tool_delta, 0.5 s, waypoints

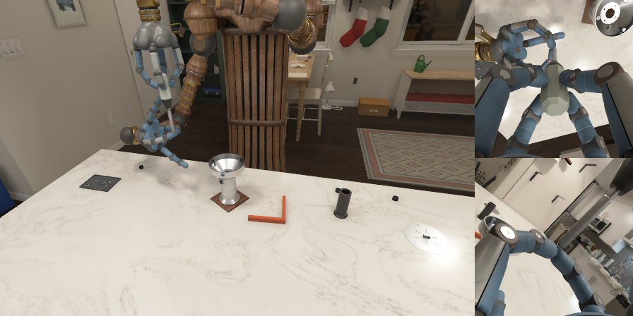R -248 403 825, 83 -23 -50, -51 0 -86, 0, tips 0 -8 163, 131 0 169, 0 8 162, -132 0 168. L -253 218 830, 0 100 -2, 99 0 11, 27, tips 0 23 177, 22 -1 177, -2 -24 177, -25 2 177. Base. Camera 1434, -2 53 85, 100 5 0

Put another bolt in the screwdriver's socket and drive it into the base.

R500500500t500502499i499500501m500498498r501500500 L501499501500500500485t500479488i471500482m502530481r532499480 B500500500
